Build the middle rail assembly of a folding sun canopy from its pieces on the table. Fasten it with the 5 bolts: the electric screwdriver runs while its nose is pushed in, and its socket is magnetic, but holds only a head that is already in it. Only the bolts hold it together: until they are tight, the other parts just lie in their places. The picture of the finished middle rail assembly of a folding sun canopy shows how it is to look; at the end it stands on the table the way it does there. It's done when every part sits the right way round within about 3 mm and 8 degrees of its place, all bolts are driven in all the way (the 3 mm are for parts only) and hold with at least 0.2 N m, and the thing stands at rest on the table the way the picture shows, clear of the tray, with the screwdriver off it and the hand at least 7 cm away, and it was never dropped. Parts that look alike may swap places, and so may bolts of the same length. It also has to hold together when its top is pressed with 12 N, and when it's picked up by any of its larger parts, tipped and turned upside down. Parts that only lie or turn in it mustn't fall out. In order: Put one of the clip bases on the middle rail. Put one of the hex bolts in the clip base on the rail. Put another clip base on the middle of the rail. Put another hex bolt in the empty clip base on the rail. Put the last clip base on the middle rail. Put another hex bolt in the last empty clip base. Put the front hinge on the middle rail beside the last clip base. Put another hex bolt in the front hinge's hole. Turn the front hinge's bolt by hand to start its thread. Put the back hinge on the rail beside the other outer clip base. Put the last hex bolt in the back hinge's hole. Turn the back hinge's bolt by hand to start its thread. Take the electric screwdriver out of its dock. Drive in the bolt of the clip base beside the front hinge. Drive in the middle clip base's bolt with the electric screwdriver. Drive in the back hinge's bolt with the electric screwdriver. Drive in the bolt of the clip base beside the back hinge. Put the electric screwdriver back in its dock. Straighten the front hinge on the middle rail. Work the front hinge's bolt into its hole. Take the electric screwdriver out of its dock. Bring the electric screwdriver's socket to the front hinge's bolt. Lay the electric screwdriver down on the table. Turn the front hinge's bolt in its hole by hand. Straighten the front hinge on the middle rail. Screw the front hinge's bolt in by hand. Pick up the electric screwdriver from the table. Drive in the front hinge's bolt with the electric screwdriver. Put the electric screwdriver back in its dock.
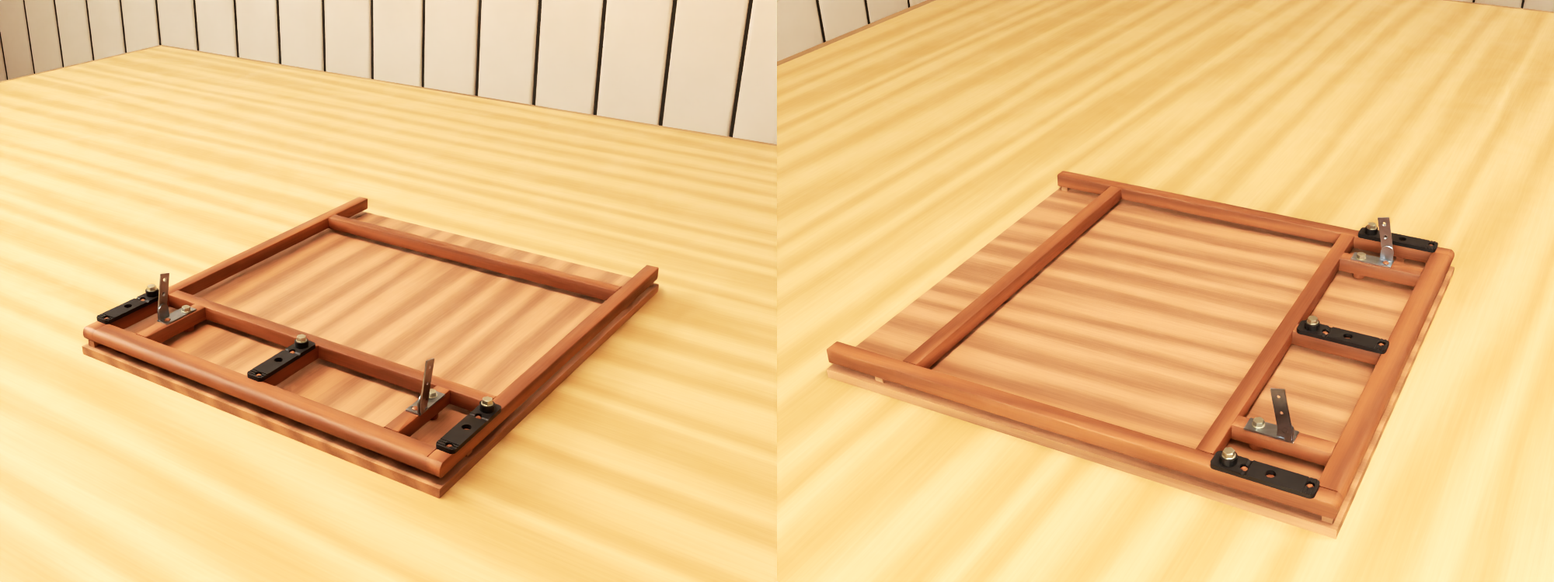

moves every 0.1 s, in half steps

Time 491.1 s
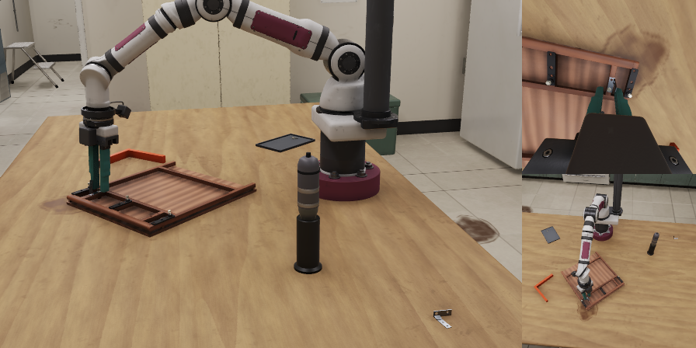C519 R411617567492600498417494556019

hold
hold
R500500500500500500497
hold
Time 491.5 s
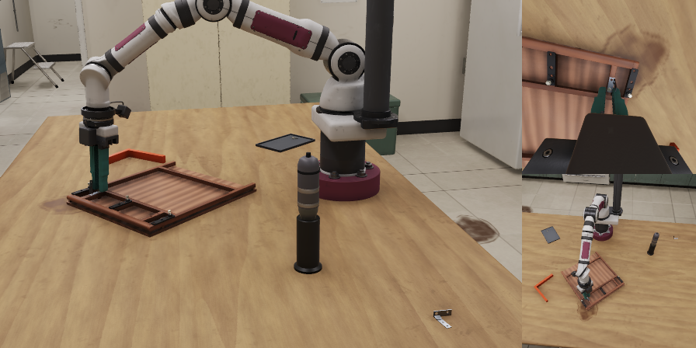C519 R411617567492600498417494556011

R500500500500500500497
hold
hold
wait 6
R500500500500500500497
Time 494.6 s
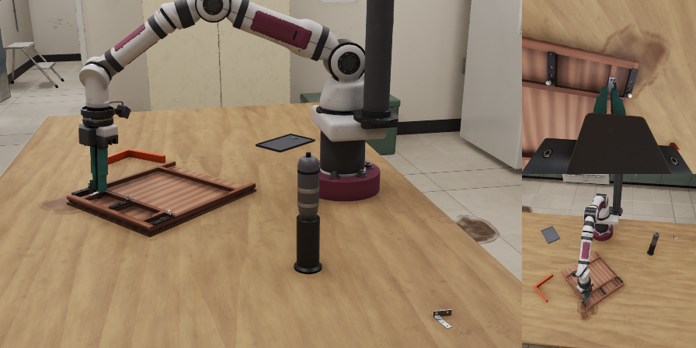C519 R411617567492600498417494556006

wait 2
R500504500
hold
R500504500498506500500
R500504500496536499500
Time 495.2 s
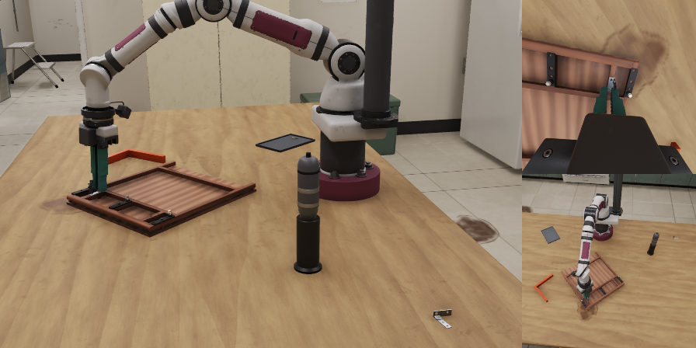C519 R411617567492600498420495559006

R500504498494568499500
R500504498494586499500
R500504498494590499500
R500504498492590498500
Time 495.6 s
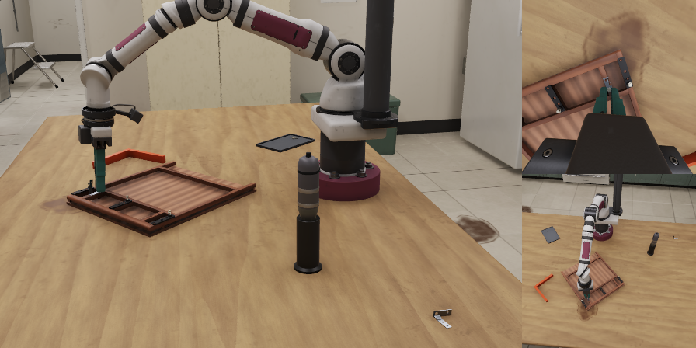C519 R412617567492600499467499594006

R501504496492590498500
R501504496493590496500
R501504496493584496500
R500504498494554499500
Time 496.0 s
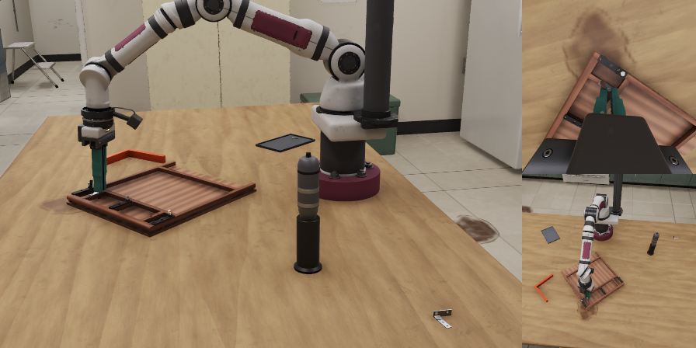C519 R411617566492600499526503596006

R500504498498522500500
hold
hold
R500504500498500500500
hold
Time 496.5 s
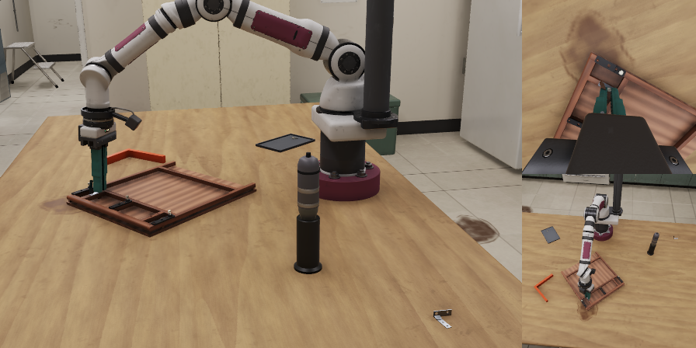C519 R411617566492600499530504595006

hold
hold
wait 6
R500504500500500500507
hold
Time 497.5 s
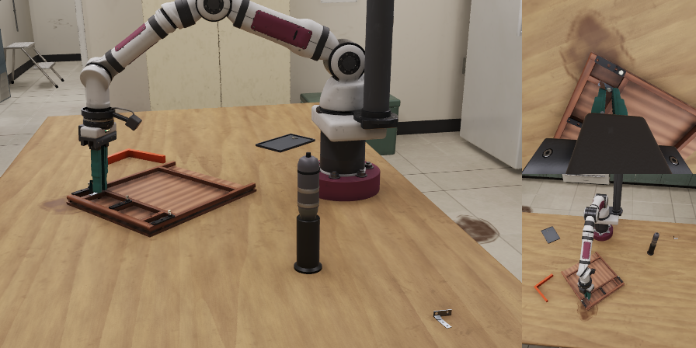C519 R412617566492600498530504595013

hold
R500500500
hold
hold
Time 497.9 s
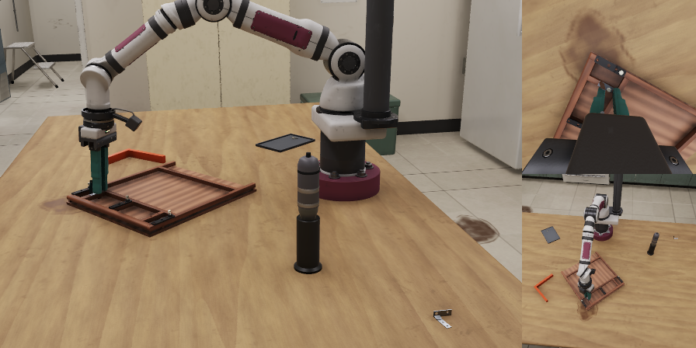C519 R412617566492600498530504595013

hold
R500498500
R500498500500498500500
R502498502502470500500
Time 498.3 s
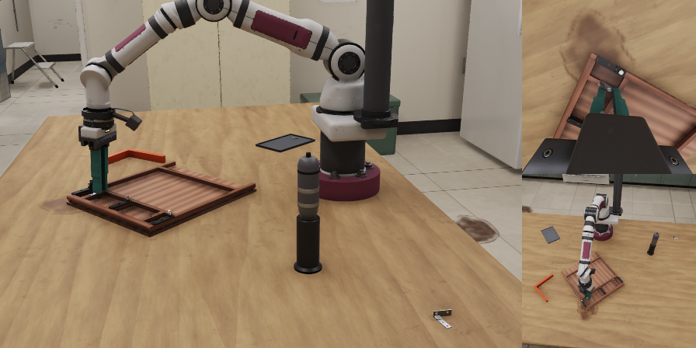C519 R412617566492600498528504596013

R502498502506436501500
R500498502508416502500
R498500502508412502500
R499500504506412501500
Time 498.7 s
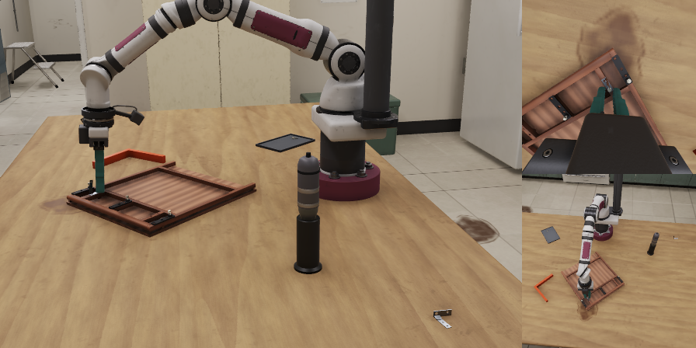C519 R412617567492600499470499595013

R499500504506412501500
R500500502508412502500
R500500502508414502500
R500500500506440501500
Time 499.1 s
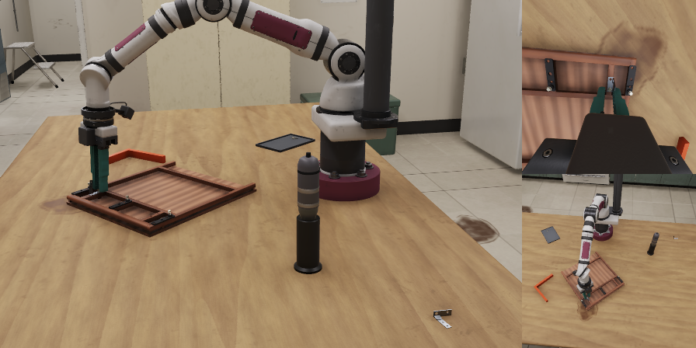C519 R411617568492600499420495560013

R500500500502474500500
hold
hold
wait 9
R500500500500500500497
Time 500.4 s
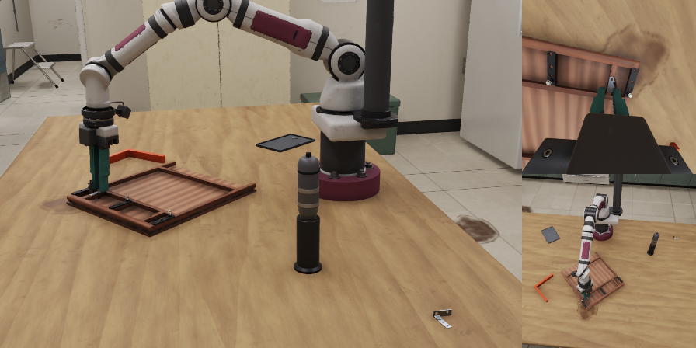C519 R411617567492600499417494556013

R500500500500500500508
hold
R500500500500500500497
R500500500500500500497
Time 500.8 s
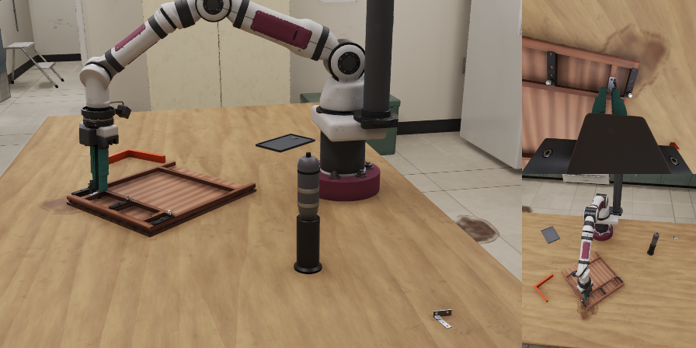C519 R411617567492600499417494556007

hold
R500500500500500500497
R500502500
hold
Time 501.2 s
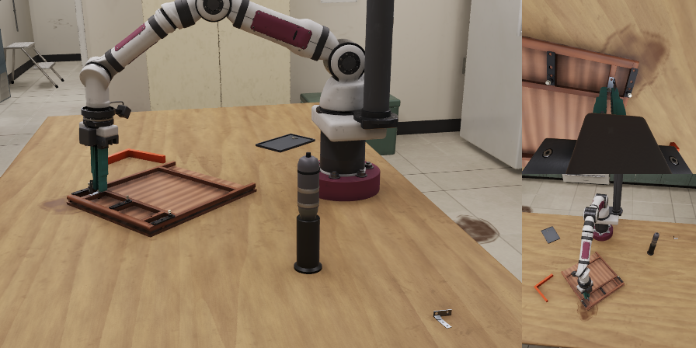C519 R411617567492600499417494556006

R500504500
R500506500
hold
R500504500
hold
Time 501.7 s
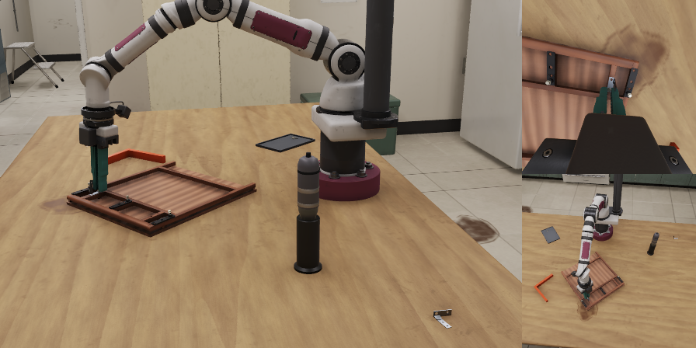C519 R411617567492600498417494556006

R500504500500508500500
R500504500496538499500
R500504498494570499500
R500504498494588499500
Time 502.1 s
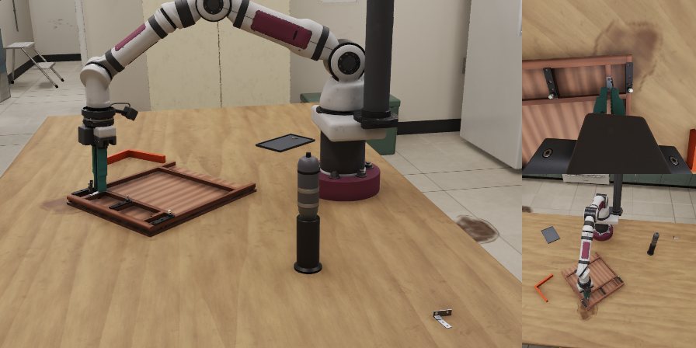C519 R412617567492600498440497580006

R500504498494590499500
R500504498492590498500
R501504496492590498500
R499504496492590498500
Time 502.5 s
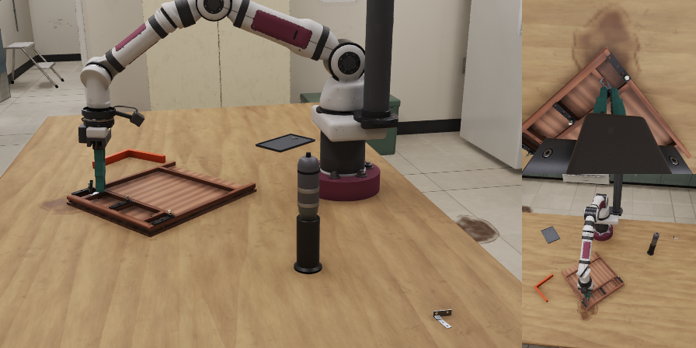C519 R412617566492600499500501600006

R498502498492582498500
R498502498494552499500
R498502500498520500500
hold
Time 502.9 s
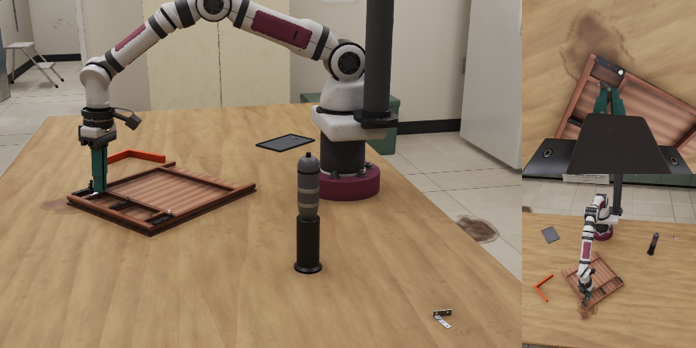C519 R412617566493600498531504595006

R500502500
hold
hold
hold
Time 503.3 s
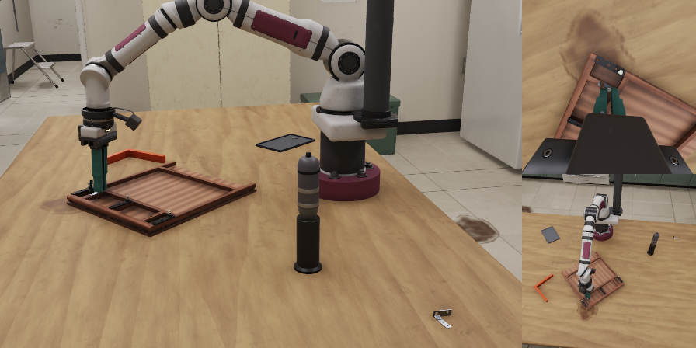C519 R412617566492600498531504595006

hold
hold
hold
hold
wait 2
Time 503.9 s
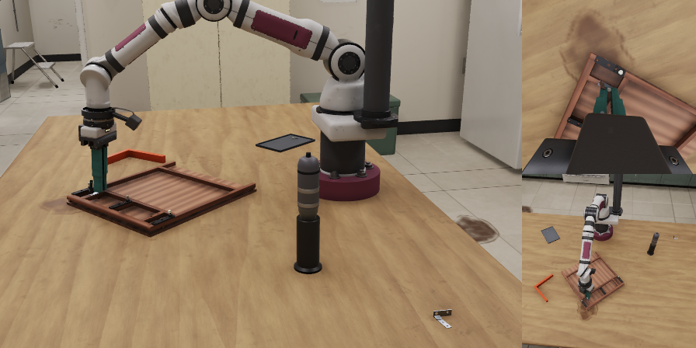C519 R412617566492600498531504595006

hold
hold
hold
R500502500500500500507
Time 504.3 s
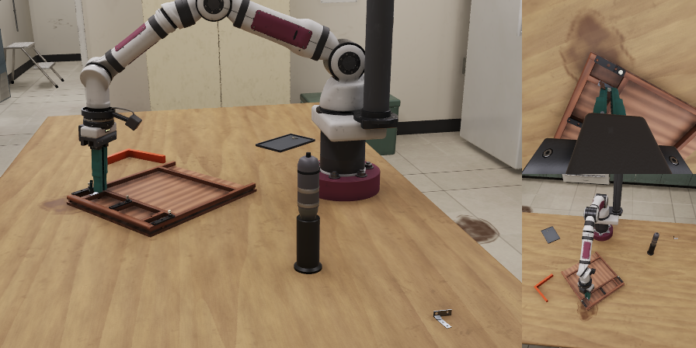C519 R412617566492600498531504595006

hold
hold
hold
hold
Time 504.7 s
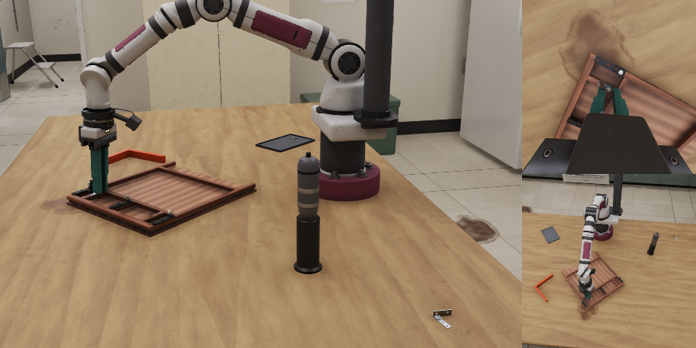C519 R412617566492600498531504595013

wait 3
R498498500500496500500
R500498502502470500500
R500498502506438501500
R500500502506416501500
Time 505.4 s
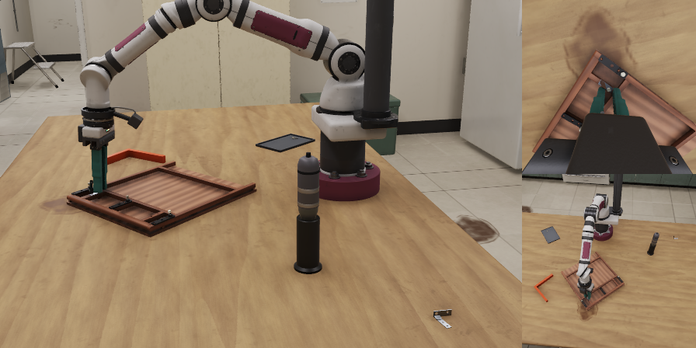C519 R412617566492600499510502599013

R500500502506410501500
R499500504508412502500
R499500504507412504500
R500500502507412504500
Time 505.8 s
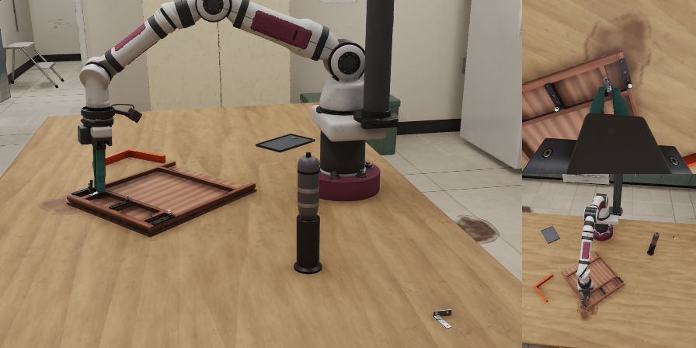C519 R411617567492600498448497586013

R500500502508412502500
R498498502506438501500
R498500502502474500500
R500500500
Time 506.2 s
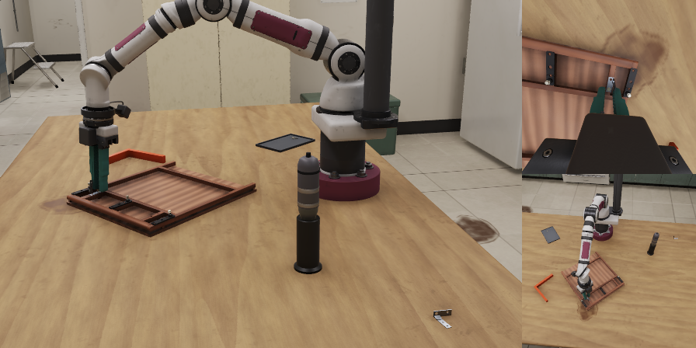C519 R411617568492600499417494555013

hold
hold
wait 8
R500500500500500500497
R500500500500500500496
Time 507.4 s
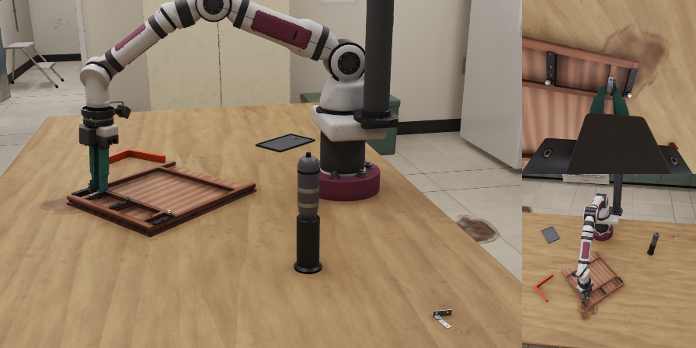C519 R411617568492600499417494556013

R500500500500500500508
R500500500500500500497
R500500500500500500497
hold
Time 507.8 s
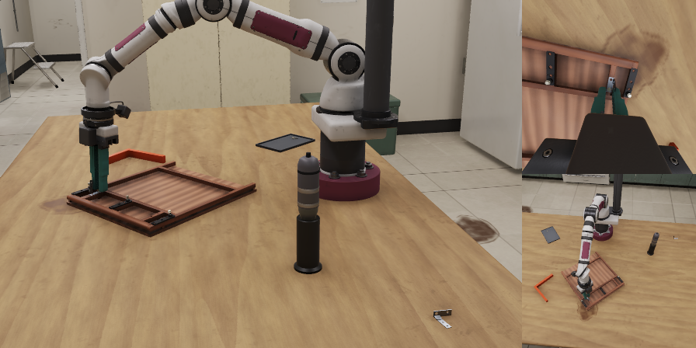C519 R411617568492600498417494556007

hold
R500500500500500500497
R500502500
R500504500
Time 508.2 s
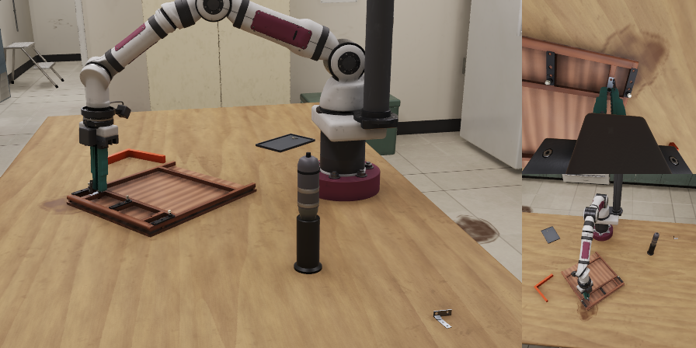C519 R411617568492600498417494556006

hold
R500506500500500500508
hold
R500504500
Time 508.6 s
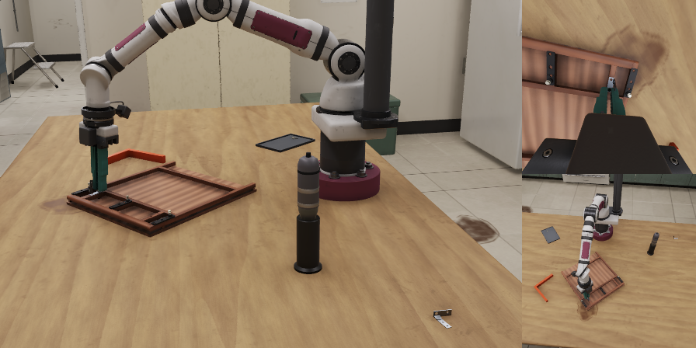C519 R411617567492600498417494556006

R500504500500506500500
R500504500496536499500
R502504498494568499500
R500504498495586497500
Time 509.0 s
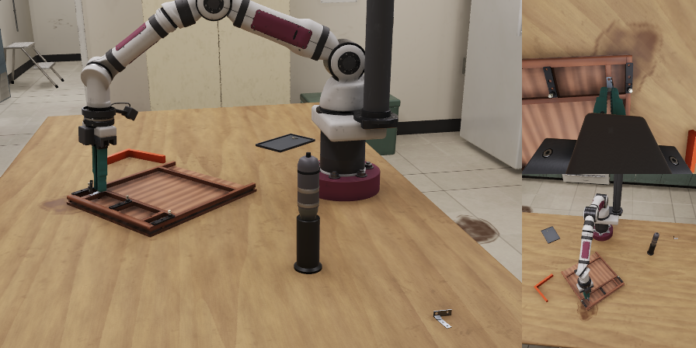C519 R412617567491600498439496579006

R501504496493590496500
R501504496492590498500
R500504498492590498500
R499504496492590498500
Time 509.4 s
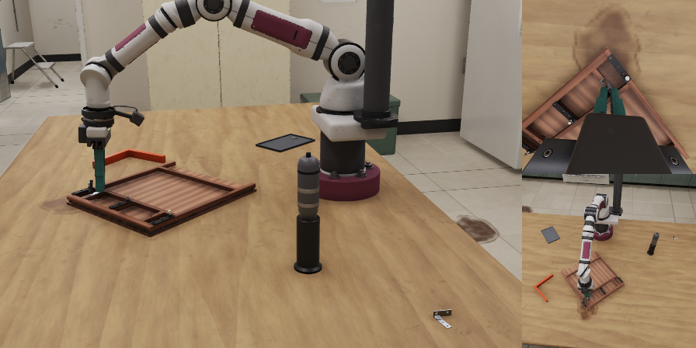C519 R412617566492600498499501600005

R498504498492584498500
R500504498496554499500
R500504500498522500500
hold
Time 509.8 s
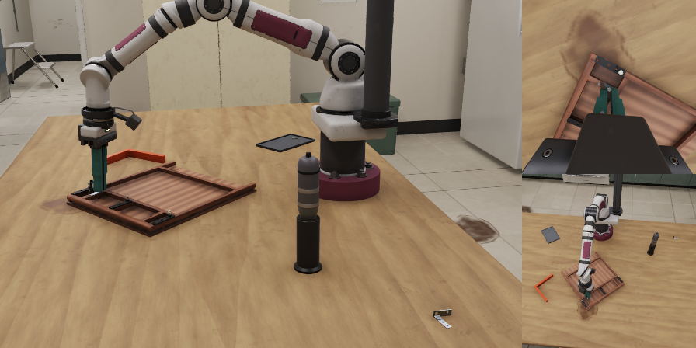C519 R412617566492600498530504595005

R500504500
hold
hold
hold
hold
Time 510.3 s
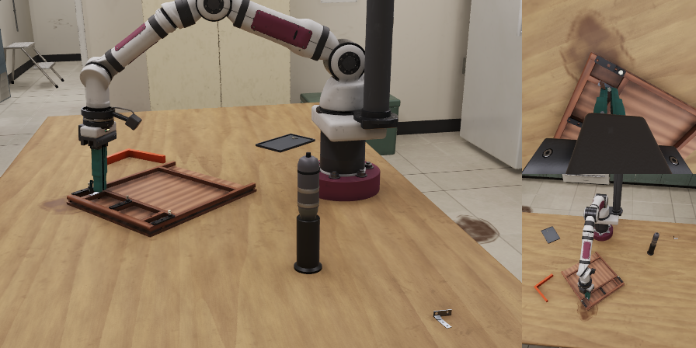C519 R412617566492600498530504595005

hold
hold
R500504500500500500509
hold
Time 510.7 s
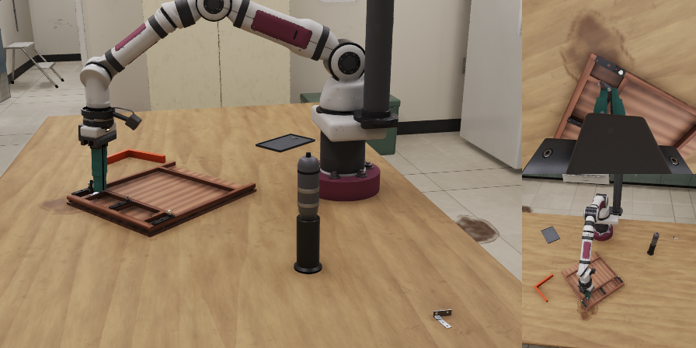C519 R412617566492600499530504595005

hold
hold
R500504500500500500514
R500504500500500500508
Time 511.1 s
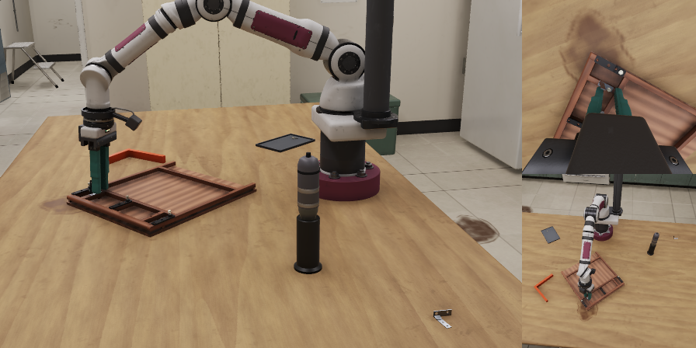C519 R412617566492600499530504595019

R500502500500500500497
hold
hold
R500500500500500500497
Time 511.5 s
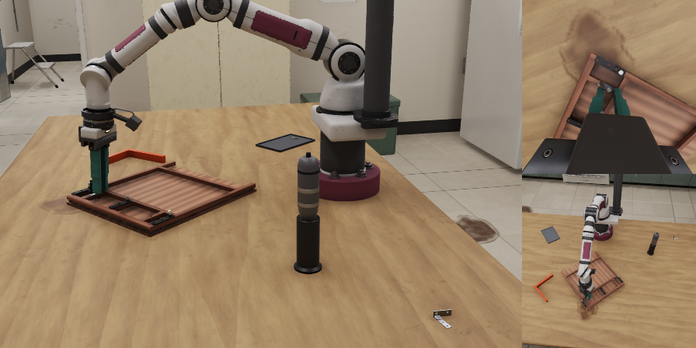C519 R412617566492600499530504595016

hold
R498498500
hold
R500498502502478500500
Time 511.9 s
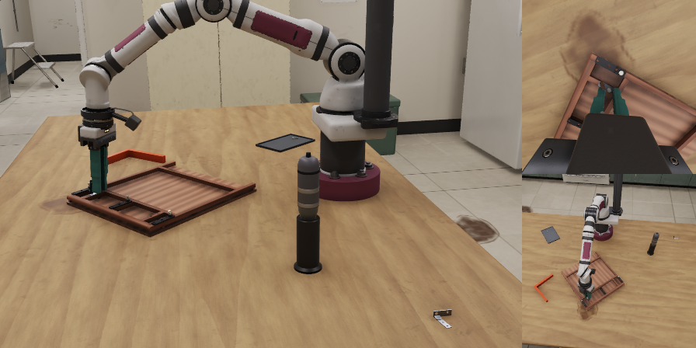C519 R411617566492600499529504596013

R502498502504442501500
R502498502506418501500
R500500502506412501500
R500500502508412502500
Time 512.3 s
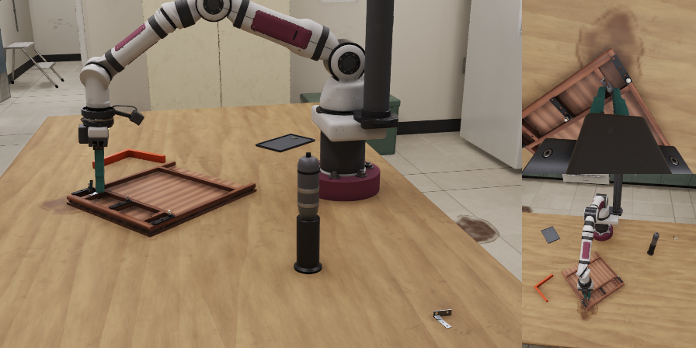C519 R412617567492600498473500596013

R499498504508412502500
R498498502508410502500
R498500502506412501500
R500500502503434503500
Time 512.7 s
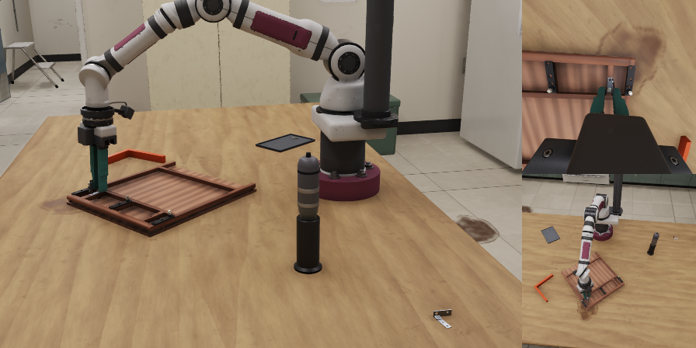C519 R411617567492600498422495562013

R500500502502468502500
hold
hold
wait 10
R500500500500500500497
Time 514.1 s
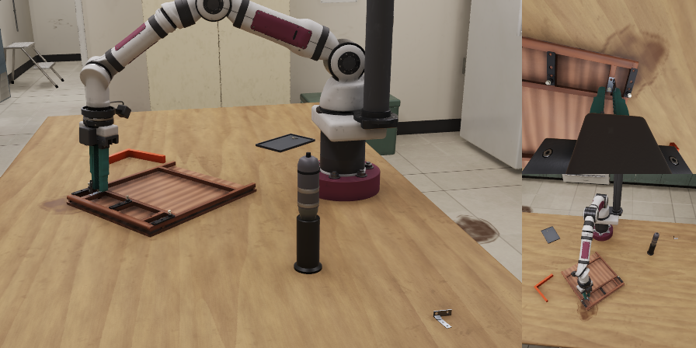C519 R411617567492600498417494556013

R500500500500500500496
R500500500500500500508
R500500500500500500497
hold
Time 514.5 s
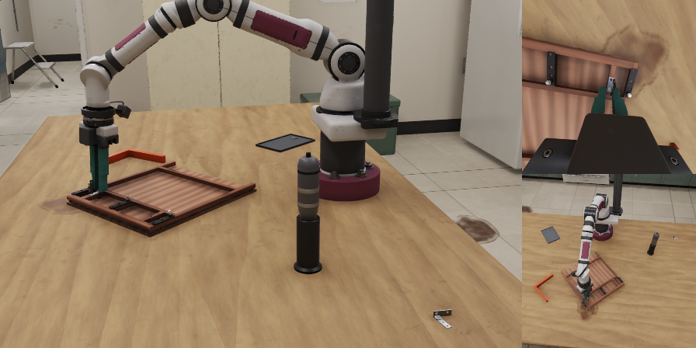C519 R411617567492600498417494556011

R500500500500500500497
hold
R500500500500500500497
R500502500
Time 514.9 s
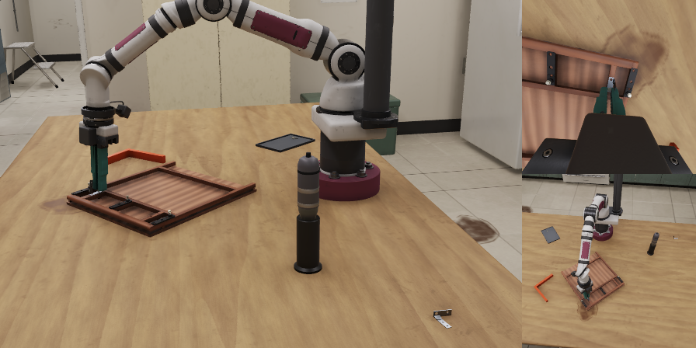C519 R411616567492600498417494556006

R500504500
R500506500500500500508
R500506500500500500508
R500504500
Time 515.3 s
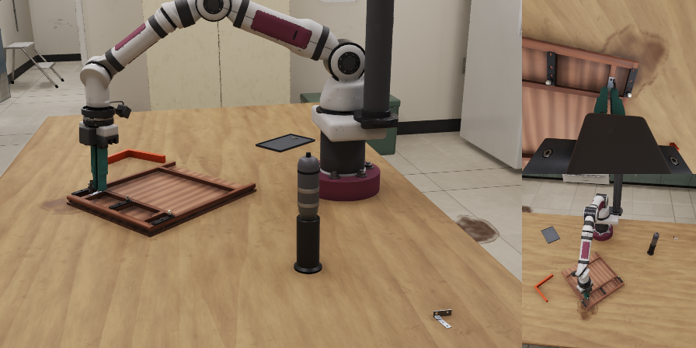C519 R411617567492600498417494556005

hold
R500506500500516500500
R500506498497550497500
R500504498495576497500
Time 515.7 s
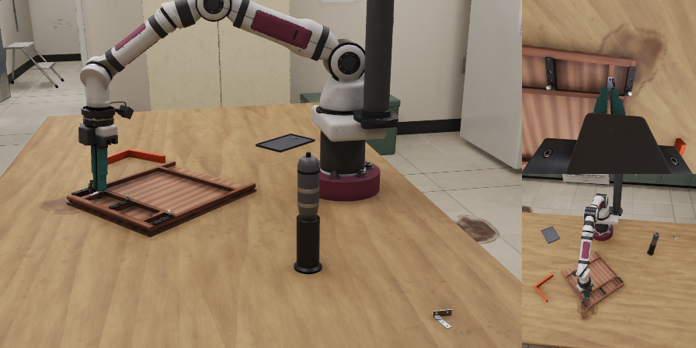C519 R411617567492600498427495568005

R500504498494588499500
R501504496492590498500
R501504496492590498500
R501504496492590498500
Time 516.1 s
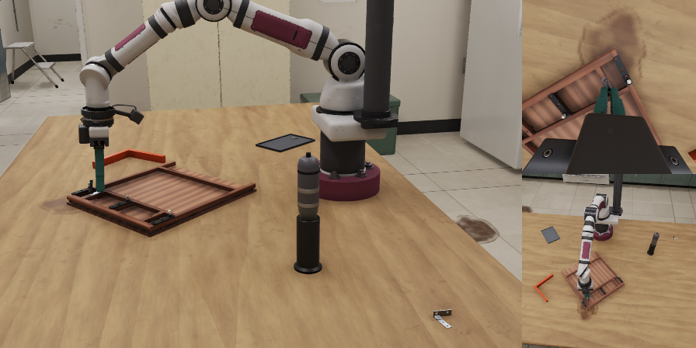C519 R412617567492600499481500598005

R498504498492590498500
R498504498494574499500
R500504498496542499500
R500504500
